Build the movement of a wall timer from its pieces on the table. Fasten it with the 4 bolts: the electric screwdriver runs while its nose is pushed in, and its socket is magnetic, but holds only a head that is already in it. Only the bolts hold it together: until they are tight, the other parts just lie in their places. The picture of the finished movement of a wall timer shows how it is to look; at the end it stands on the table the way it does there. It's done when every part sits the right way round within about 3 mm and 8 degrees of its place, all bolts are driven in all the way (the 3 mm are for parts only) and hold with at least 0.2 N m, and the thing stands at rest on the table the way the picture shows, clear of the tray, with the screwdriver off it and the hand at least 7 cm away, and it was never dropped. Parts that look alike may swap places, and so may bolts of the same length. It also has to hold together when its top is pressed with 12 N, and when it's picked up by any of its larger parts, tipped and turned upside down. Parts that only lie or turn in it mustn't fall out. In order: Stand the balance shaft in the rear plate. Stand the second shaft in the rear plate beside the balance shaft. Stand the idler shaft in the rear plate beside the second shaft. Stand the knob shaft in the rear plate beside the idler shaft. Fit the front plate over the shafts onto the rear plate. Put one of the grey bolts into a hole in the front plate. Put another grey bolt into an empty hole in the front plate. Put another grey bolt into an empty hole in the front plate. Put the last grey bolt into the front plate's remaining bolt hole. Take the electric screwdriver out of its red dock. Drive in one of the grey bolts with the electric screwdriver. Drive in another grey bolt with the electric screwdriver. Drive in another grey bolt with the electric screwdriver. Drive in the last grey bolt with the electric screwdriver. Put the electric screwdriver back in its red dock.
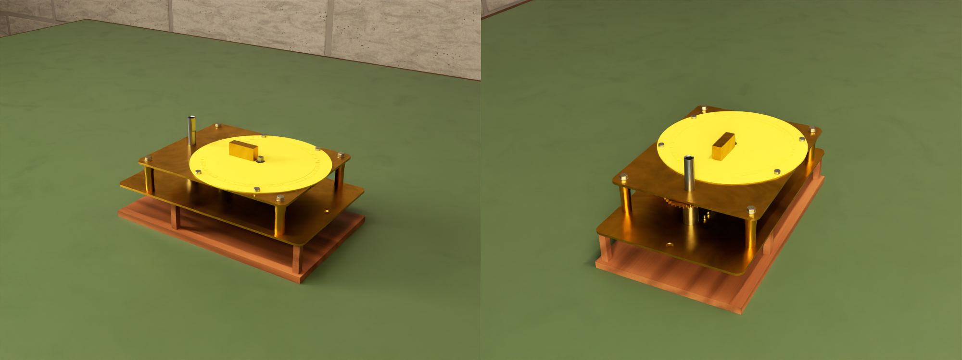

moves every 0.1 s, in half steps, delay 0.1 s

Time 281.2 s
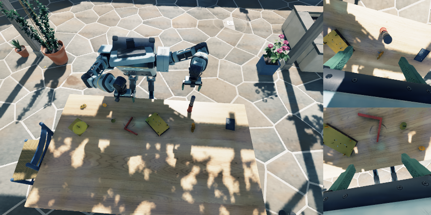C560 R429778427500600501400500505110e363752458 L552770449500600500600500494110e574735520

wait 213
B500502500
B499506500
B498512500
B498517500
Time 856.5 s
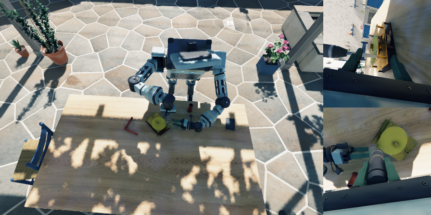C560 R509798407500600500400500506034e447756452 L520836412405517527516599495066e627815449

R499508498
R499508498500500500500
hold
R500508500
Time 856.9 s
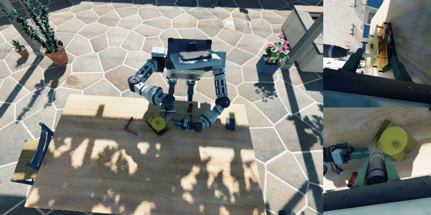C560 R509798407501600501400500505034e447756452 L520836412405517527516599495066e627815449

hold
hold
hold
R500510500
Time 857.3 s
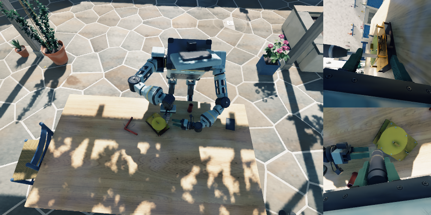C560 R509798407501600500400501505034e447756452 L520836412405517527516599495066e627815449

hold
R500510500
hold
hold
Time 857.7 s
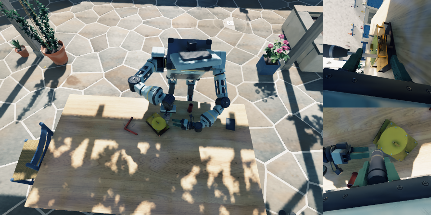C560 R509798407500600500400500506034e447756452 L520836412405517527516599495066e627815449

hold
hold
hold
R500510500
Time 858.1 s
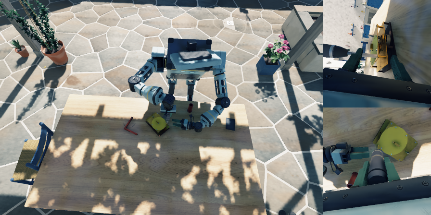C560 R509798407501600500400501505034e447756452 L520836412405517527516599495066e627815449

hold
hold
hold
hold
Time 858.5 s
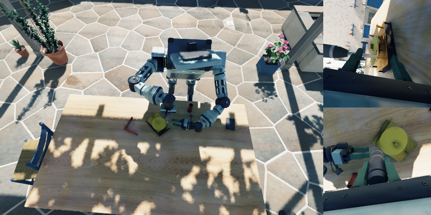C560 R509798408500600499400500505034e447756452 L520836412405517527516599495066e627815449

hold
hold
hold
hold
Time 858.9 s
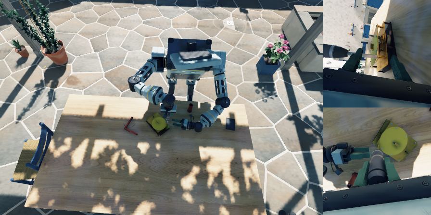C560 R509798407500600499400501505034e447756452 L520836412405517527516599495066e627815449

hold
hold
hold
hold
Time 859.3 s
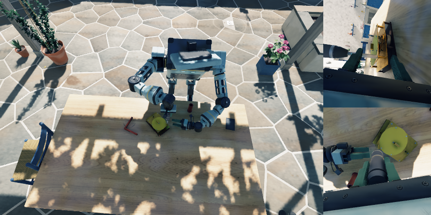C560 R509798407501600499400501505034e447756452 L520836412405517527516599495066e627815449

hold
hold
hold
hold
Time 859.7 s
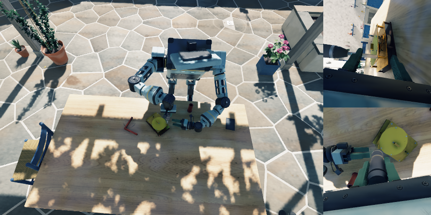C560 R509798407501600499400501505034e447756452 L520836412405517527516599495066e627815449

hold
hold
hold
hold
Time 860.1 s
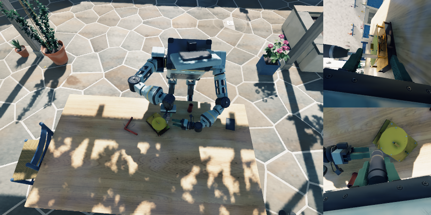C560 R509798407501600500400501505034e447756452 L520836412405517527516599495066e627815449

hold
hold
hold
hold
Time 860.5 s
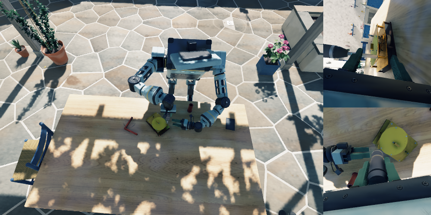C560 R509798407501600500400501505034e447756452 L520836412405517527516599495066e627815449

hold
hold
hold
hold
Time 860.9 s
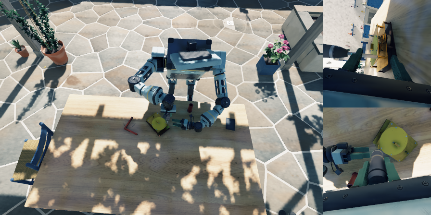C560 R509798407501600500400501505034e447756452 L520836412405517527516599495066e627815449

hold
hold
hold
hold
